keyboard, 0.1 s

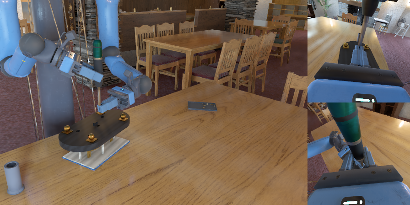R -177 282 904, 87 46 16, 19 -1 -98, 30. L -171 403 911, -62 16 -77, -78 0 63, 2. Base. Camera 573, 1 38 92, 100 -3 0

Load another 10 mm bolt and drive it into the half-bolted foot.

R> x30 L> x2
